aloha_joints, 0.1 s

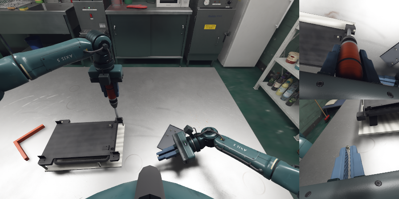R joints 30 36 -62 78 -50 63 -106, 362 -42 835, -25 93 -26, 97 26 0, 6. L joints 84 29 -84 77 -96 91 49, 546 154 1000, 1 0 -100, 3 -100 0, 34. Torso joints 453. Base. Head 0 44. Camera 111 0 1385, 72 0 -69, 0 -100 0
[1.466, 0.511, -1.470, 1.347, -1.671, 1.594, 0.859, 0.31, 0.527, 0.627, -1.084, 1.368, -0.877, 1.099, -1.843, 0.06, 0.453, 0.000, 0.000, 0.000, 0.001, 0.767]

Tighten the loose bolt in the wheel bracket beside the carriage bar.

[1.459, 0.509, -1.474, 1.341, -1.672, 1.591, 0.855, 0.22, 0.528, 0.627, -1.085, 1.367, -0.878, 1.100, -1.841, 0.04, 0.453, 0.000, 0.000, 0.000, 0.001, 0.766]
